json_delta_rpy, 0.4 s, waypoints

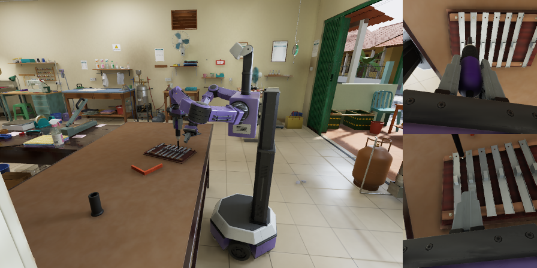R 436 118 81, 9 81 -58, 99 -12 0, 0. L 437 239 220, 3 -4 -100, 95 -32 4, 30. Base. Camera -65 1325 581, 29 -90 -33, -95 -30 0

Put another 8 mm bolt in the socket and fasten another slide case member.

{"right": {"position": {"x": -17.6, "y": 79.7, "z": -8.4}, "rotation": {"roll": 3.2, "pitch": -0.6, "yaw": -1.7}}, "left": {"position": {"x": -10.1, "y": 38.2, "z": -22.5}, "rotation": {"roll": 1.6, "pitch": 1.8, "yaw": 5.5}, "grip": 0.00}}
